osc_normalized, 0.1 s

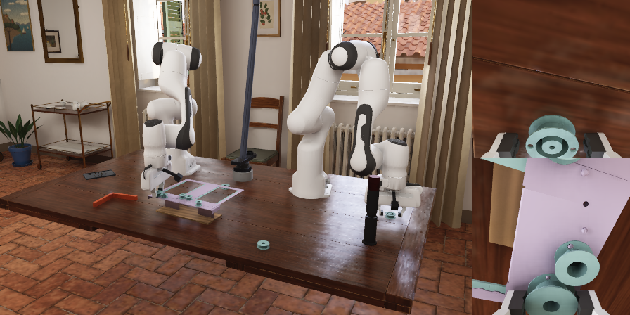R 515 -120 84, 0 0 -100, 98 21 0, 40. L 172 724 17, 0 0 -100, 23 -97 0, 55. Camera 1797 916 669, -85 -45 -27, -46 89 -1

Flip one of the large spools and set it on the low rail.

[0.000, 0.000, 0.000, 0.000, 0.000, 0.000, -0.37, 0.000, 0.000, 0.000, 0.000, 0.000, 0.000, 0.10]
